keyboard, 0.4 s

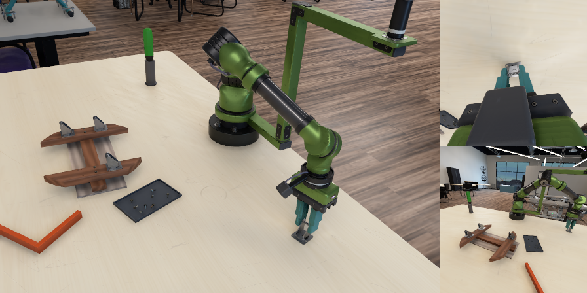R 222 636 683, 0 100 0, 67 0 -74, 24. Camera 674, 2 54 84, 100 -3 0

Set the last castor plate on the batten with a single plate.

> a1 r8 x24
